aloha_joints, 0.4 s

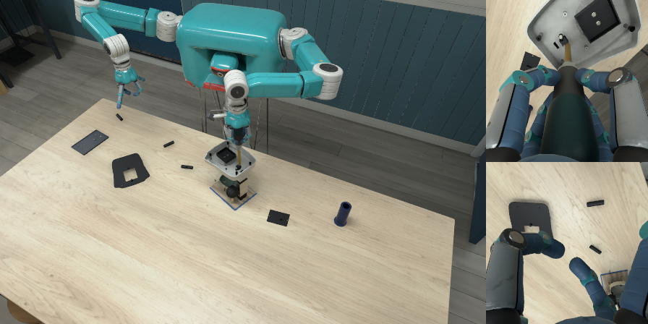R joints 85 92 -77 133 -77 82 148, 327 -330 300, 0 0 -100, 0 100 0, 12, tips 0 -12 111, 96 0 109, 0 13 112, -95 0 109. L joints 87 49 -66 95 -83 97 -45, 469 173 322, -1 1 -100, -34 -94 -1, 22, tips 0 20 122, 17 0 123, 0 -16 123, -18 0 123. Torso joints 489. Base. Camera 1230 432 1079, -64 -21 -74, -30 96 -1
[1.515, 0.862, -1.153, 1.666, -1.450, 1.700, -0.794, 0.18, 0.000, 0.020, 0.122, 0.017, 0.000, 0.123, 0.000, -0.016, 0.123, -0.018, 0.000, 0.123, 1.491, 1.612, -1.345, 2.326, -1.336, 1.429, 2.589, 0.09, 0.000, -0.012, 0.111, 0.096, 0.000, 0.109, 0.000, 0.013, 0.112, -0.095, 0.000, 0.109, 0.489, 0.000, 0.000, 0.000]

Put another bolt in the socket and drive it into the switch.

[1.519, 0.866, -1.150, 1.664, -1.446, 1.706, -0.797, 0.06, 0.002, -0.003, 0.108, -0.014, 0.003, 0.102, 0.008, 0.016, 0.099, 0.010, 0.003, 0.105, 1.491, 1.613, -1.345, 2.327, -1.336, 1.429, 2.589, 0.10, 0.000, -0.012, 0.111, 0.096, 0.000, 0.109, 0.000, 0.013, 0.112, -0.096, 0.000, 0.109, 0.489, 0.000, 0.000, 0.000]
